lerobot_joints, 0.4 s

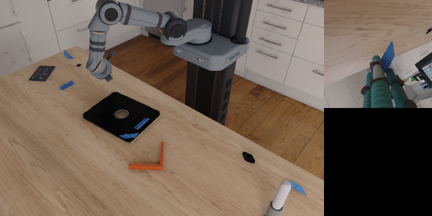R joints 8 18 61 107 -82 63 -37, 376 -346 817, -52 -56 -65, 77 -64 -7, 27. Torso joints 744. Base. Camera 1124 755 1651, -56 -52 -64, -68 74 0
{"j1.pos": 8.5, "j2.pos": 18.4, "j3.pos": 61.3, "j4.pos": 106.8, "j5.pos": -81.7, "j6.pos": 62.9, "j7.pos": -36.7, "grip.pos": 21, "t1.pos": 744.5, "forward.pos": 0.0, "left.pos": 0.0, "turn_left.pos": 0.0}

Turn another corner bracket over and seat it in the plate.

{"j1.pos": 10.5, "j2.pos": 13.2, "j3.pos": 60.5, "j4.pos": 110.9, "j5.pos": -87.1, "j6.pos": 66.3, "j7.pos": -69.5, "grip.pos": 20, "t1.pos": 744.5, "forward.pos": 0.0, "left.pos": 0.0, "turn_left.pos": 0.0}
